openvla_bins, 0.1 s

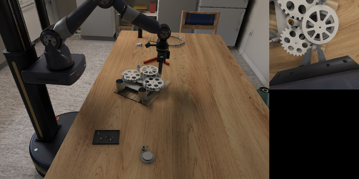R 149 -118 1167, -1 82 57, 12 -56 82, 23. Base. Camera 1439, 1 -82 -57

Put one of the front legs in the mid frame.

128 121 124 128 128 128 53 128 128 128
